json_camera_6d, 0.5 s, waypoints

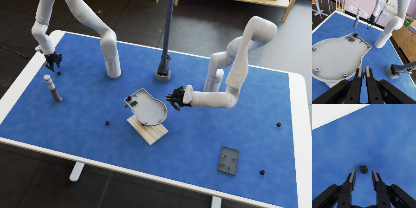R -664 -244 1703, -2 59 81, 56 -66 50, 38. L 73 -31 1325, -74 -5 67, 27 -94 23, 7. Camera 1309, 2 -59 -81
{"right": {"position": [-0.664, -0.244, 1.703], "rotation": [-0.829, -0.464, 0.313, 0.559, -0.664, 0.496], "gripper": 0.038}, "left": {"position": [0.073, -0.031, 1.325], "rotation": [-0.617, -0.350, -0.704, 0.272, -0.935, 0.226], "gripper": 0.007}}

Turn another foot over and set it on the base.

{"right": {"position": [-0.664, -0.245, 1.703], "rotation": [-0.829, -0.463, 0.314, 0.559, -0.664, 0.497], "gripper": 0.038}, "left": {"position": [-0.064, -0.030, 1.321], "rotation": [-0.253, -0.679, -0.689, 0.484, -0.706, 0.517], "gripper": 0.007}}
